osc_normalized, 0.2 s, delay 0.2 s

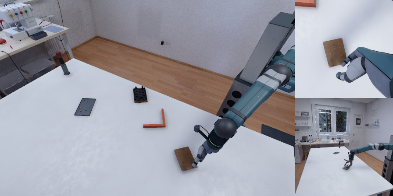R -55 -765 65, -1 -76 -64, -4 64 -76, 14, tips 15 26 124, 15 67 125, 6 43 75. Base. Camera -24 -1133 780, -47 52 -71, 73 69 2

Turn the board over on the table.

[-0.049, 0.156, -0.020, 0.001, 0.000, -0.023, 0.71, 0.000, 0.000, 0.000, 0.000, 0.000, 0.000, 0.000, 0.000, 0.000, 0.000, 0.000, 0.000]
